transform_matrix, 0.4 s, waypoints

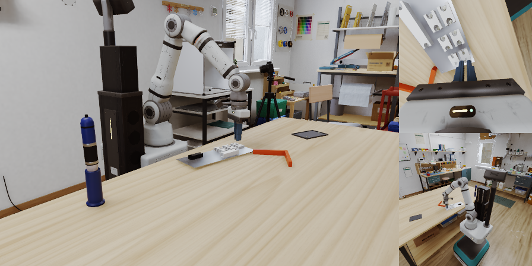R 111 -424 806, 0 0 -100, 51 86 0, 6. Base. Camera -945 -1079 1147, 75 61 -25, 63 -78 0
matrix: -0.863 0.506 -0.002 0.111 0.506 0.863 -0.003 -0.424 0.000 -0.004 -1.000 0.806; gripper: 0.006
base: 0.000 0.000 0.000

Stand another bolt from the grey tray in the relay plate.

matrix: -0.855 0.519 -0.002 0.112 0.519 0.855 -0.003 -0.423 0.000 -0.003 -1.000 0.802; gripper: 0.000
